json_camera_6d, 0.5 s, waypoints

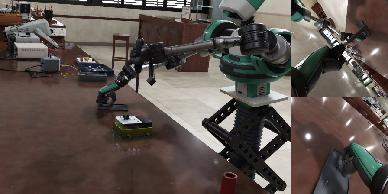R -201 55 1829, -11 97 20, -99 -11 -3, 0, tips 18 40 106, 19 53 107, 6 43 70, -10 40 62, -21 40 56. L -82 -159 1486, -88 -9 46, -46 1 -89, 0, tips 36 -63 103, 20 -36 70, 5 -35 70, -8 -30 67, -21 -29 65. Base. Camera 540, 8 -96 -26
{"right": {"position": [-0.201, 0.055, 1.829], "rotation": [0.008, 0.203, -0.979, -0.994, -0.106, -0.030], "gripper": 0.000, "thumb": [0.018, 0.040, 0.106], "index": [0.019, 0.053, 0.107], "middle": [0.006, 0.043, 0.070], "ring": [-0.010, 0.040, 0.062], "little": [-0.021, 0.040, 0.056]}, "left": {"position": [-0.082, -0.159, 1.486], "rotation": [-0.080, 0.996, 0.050, -0.461, 0.007, -0.887], "gripper": 0.000, "thumb": [0.036, -0.063, 0.103], "index": [0.020, -0.036, 0.070], "middle": [0.005, -0.035, 0.070], "ring": [-0.008, -0.030, 0.067], "little": [-0.021, -0.029, 0.065]}, "base": [0.000, 0.000, 0.000]}

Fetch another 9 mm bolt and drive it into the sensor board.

{"right": {"position": [-0.199, 0.049, 1.828], "rotation": [-0.001, 0.210, -0.978, -0.995, -0.102, -0.021], "gripper": 0.000, "thumb": [0.018, 0.043, 0.105], "index": [0.019, 0.052, 0.107], "middle": [0.006, 0.044, 0.067], "ring": [-0.010, 0.041, 0.059], "little": [-0.021, 0.041, 0.054]}, "left": {"position": [-0.082, -0.160, 1.485], "rotation": [-0.074, 0.996, 0.046, -0.462, 0.007, -0.887], "gripper": 0.000, "thumb": [0.035, -0.064, 0.102], "index": [0.021, -0.043, 0.056], "middle": [0.005, -0.045, 0.055], "ring": [-0.009, -0.040, 0.052], "little": [-0.022, -0.041, 0.047]}, "base": [0.000, 0.000, 0.000]}
